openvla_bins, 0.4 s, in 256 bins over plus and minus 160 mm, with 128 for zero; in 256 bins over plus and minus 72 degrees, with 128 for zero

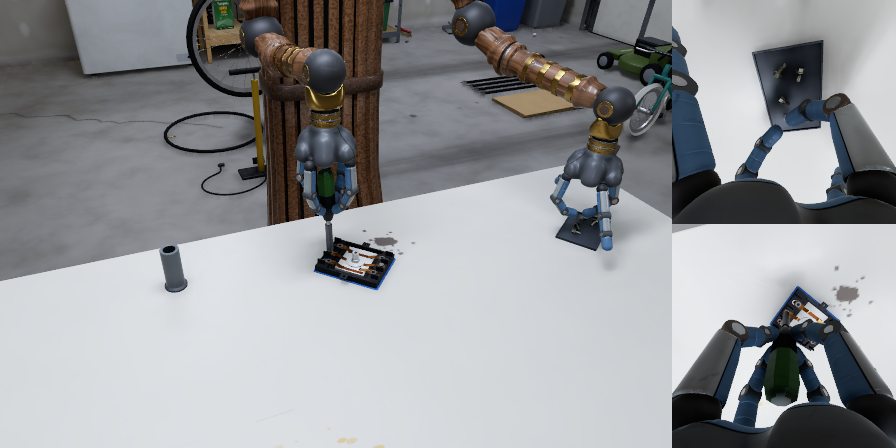R -19 -45 1143, 1 86 51, 83 28 -48, 27, tips 0 -23 178, 25 0 178, 0 23 178, -22 0 179. L 593 -20 1296, -1 83 56, 100 0 2, 13, tips 0 16 163, 146 0 158, 0 -16 163, -146 0 158. Base. Camera 745, 1 -83 -56

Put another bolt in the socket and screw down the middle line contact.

133 130 127 129 126 131 16 128 128 128 128 128 128 128 128 128 128 128 128 128 128 128 128 128 128 17 128 128 128 128 128 128 128 128 128 128 128 128 128 128 128
